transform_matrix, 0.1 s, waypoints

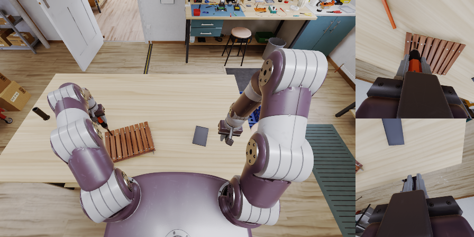R 351 -221 1054, -1 1 -100, -11 -99 -1, 12. L 485 468 971, -1 0 -100, 34 -94 0, 31. Base. Camera 13 2 1731, 55 1 -83, 2 -100 0
right matrix: 0.994 -0.113 -0.006 0.351 -0.113 -0.994 0.007 -0.221 -0.007 -0.006 -1.000 1.054; gripper: 0.012
left matrix: 0.941 0.338 -0.015 0.485 0.338 -0.941 -0.001 0.468 -0.014 -0.004 -1.000 0.971; gripper: 0.031
base: 0.000 0.000 0.000

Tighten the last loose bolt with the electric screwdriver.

right matrix: 0.994 -0.113 0.000 0.351 -0.113 -0.994 0.007 -0.221 -0.001 -0.007 -1.000 1.054
left matrix: 0.945 0.326 -0.015 0.485 0.326 -0.945 0.001 0.468 -0.013 -0.006 -1.000 0.970; gripper: 0.000
